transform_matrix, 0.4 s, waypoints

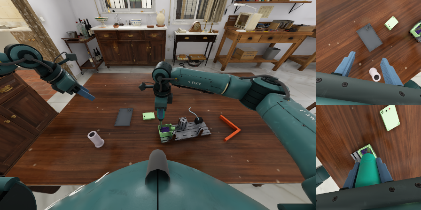R 445 -16 173, 0 0 -100, 100 -10 0, 36. L 480 313 259, 30 -30 -91, -71 -71 0, 60. Base. Head 0 45. Camera 110 0 560, 71 0 -71, 0 -100 0
right matrix: 0.098 0.995 0.002 0.445 0.995 -0.098 0.001 -0.016 0.002 0.002 -1.000 0.173; gripper: 0.036
left matrix: 0.640 -0.708 0.298 0.480 -0.641 -0.706 -0.302 0.313 0.424 0.002 -0.906 0.259; gripper: 0.060
base: 0.000 0.000 0.000
head: -0.001 0.787

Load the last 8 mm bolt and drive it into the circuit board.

right matrix: 0.099 0.995 0.002 0.445 0.995 -0.099 0.003 -0.016 0.003 0.002 -1.000 0.167; gripper: 0.000
left matrix: 0.640 -0.708 0.297 0.481 -0.641 -0.706 -0.302 0.314 0.424 0.003 -0.906 0.259
